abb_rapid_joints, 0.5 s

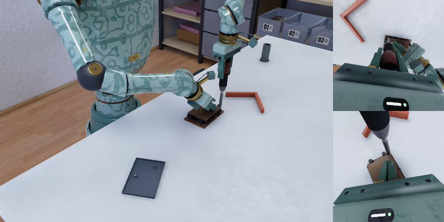R joints 56 16 -80 80 -125 43 -31, 486 80 802, 18 68 -71, 97 -25 0, 2. L joints 99 26 -105 91 -115 91 38, 502 114 935, -1 0 -100, 0 -100 0, 34. Torso joints 333. Base. Camera 1022 -780 1446, -55 62 -55, 75 67 0
T_ROB_R: MoveAbsJ [56.3,16.4,-80.3,79.7,-124.8,42.9,-31.3], vmax, fine, tool0;
T_ROB_R: g_MoveTo 1.8;
T_ROB_L: MoveAbsJ [98.7,26.4,-104.7,91.4,-115.5,90.8,37.9], vmax, fine, tool0;
T_ROB_L: g_MoveTo 34.1;
Set_torso [332.6];
Set_base [0.0,0.0,0.0];

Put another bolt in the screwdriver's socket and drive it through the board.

T_ROB_R: MoveAbsJ [56.3,16.3,-80.4,79.5,-124.8,43.0,-31.3], vmax, fine, tool0;
T_ROB_R: g_MoveTo 0.0;
T_ROB_L: MoveAbsJ [98.5,26.3,-104.7,91.6,-115.7,90.6,38.3], vmax, fine, tool0;
T_ROB_L: g_MoveTo 24.5;
Set_base [0.0,-0.1,0.0];
